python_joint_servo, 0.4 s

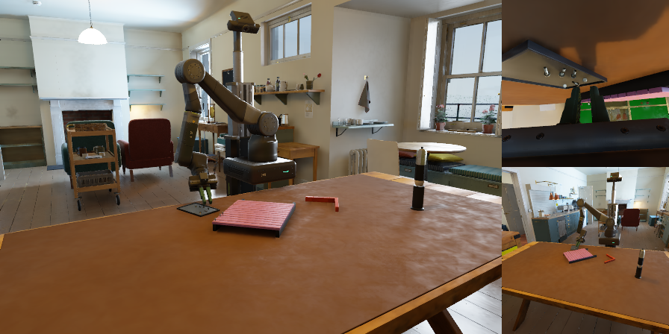R joints 88 64 100 93 53 18, 252 -390 34, 80 -17 -57, 20 98 -1, 13. Torso joints 490. Base. Camera 1463 -921 415, -84 51 -19, 52 85 -1
arm.servo_j([1.535, 1.124, 1.749, 1.626, 0.922, 0.319])
arm.gripper.move(0.013)
torso.move(0.490)
base.move(0.000, 0.000, 0.000)

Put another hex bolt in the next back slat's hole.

arm.servo_j([1.508, 1.154, 1.716, 1.619, 0.924, 0.327])
